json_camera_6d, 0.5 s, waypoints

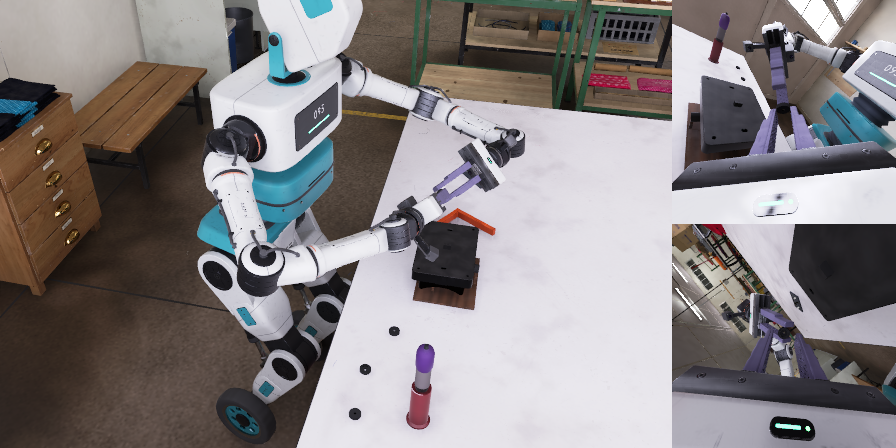R 243 -60 1599, 46 -32 83, -69 46 56, 40. L 265 -77 1645, -77 52 -36, -56 -83 0, 24. Base. Camera 1883, 0 -79 -61
{"right": {"position": [0.243, -0.060, 1.599], "rotation": [0.555, 0.832, 0.008, -0.691, 0.456, 0.561], "gripper": 0.040}, "left": {"position": [0.265, -0.077, 1.645], "rotation": [0.299, -0.200, -0.933, -0.560, -0.828, -0.002], "gripper": 0.024}, "base": [0.000, 0.000, 0.000]}

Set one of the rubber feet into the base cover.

{"right": {"position": [0.255, -0.071, 1.623], "rotation": [0.555, 0.832, -0.001, -0.702, 0.469, 0.537], "gripper": 0.021}, "left": {"position": [0.265, -0.077, 1.645], "rotation": [0.299, -0.200, -0.933, -0.560, -0.828, -0.002], "gripper": 0.021}, "base": [0.000, 0.000, 0.000]}
